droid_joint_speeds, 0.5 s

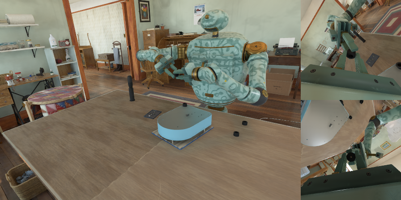R joints 99 58 -81 120 126 -44 19, 481 -71 304, 19 86 -47, -76 43 48, 26. L joints 61 16 -36 96 129 -79 -87, 491 -54 305, -18 -97 -15, -43 21 -88, 26. Torso joints 252. Base. Camera 1293 436 535, -70 -61 -37, -63 77 -8

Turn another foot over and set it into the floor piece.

[0.00, 0.00, 0.00, 0.00, 0.00, 0.00, 0.00, 0.60, 0.00, 0.00, 0.00, 0.00, -0.01, 0.00, 0.00, 1.00, 0.000, 0.000, 0.000, 0.000]
